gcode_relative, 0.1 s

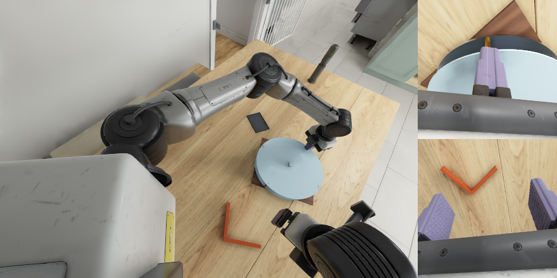R 363 38 274, 13 11 -98, 64 -77 0, 94. L 629 346 69, 1 -1 -100, 21 -98 1, 0. Base. Camera 165 66 687, 4 49 -87, 100 -8 0

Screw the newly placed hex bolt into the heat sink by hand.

T2 G91 G1 X0.6 Y-0.7 Z0.1 A0.1 B0.0 C-11.5 S0.0
